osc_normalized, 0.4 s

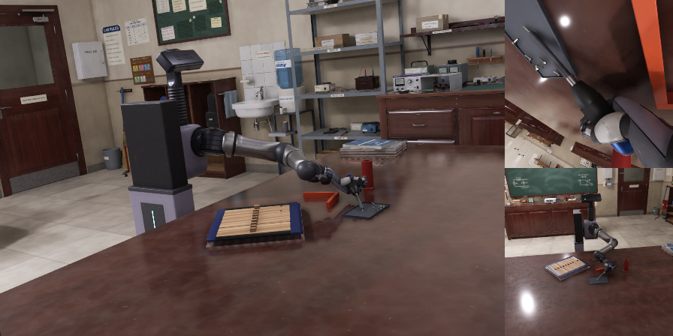R 143 -760 67, 46 -86 24, 35 -7 -93, 0, tips 13 41 102, 18 48 103, 4 36 103, -10 45 101. Base. Camera -1496 -1586 526, 76 61 -20, 60 -79 -11

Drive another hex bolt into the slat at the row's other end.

[-0.078, -0.062, -0.001, 0.000, 0.000, 0.000, 1.00, 0.000, 0.000, 0.000, 0.000, 0.000, 0.000, -0.001, 0.016, 0.009, 0.000, 0.000, 0.000, 0.000, 0.000, 0.000]
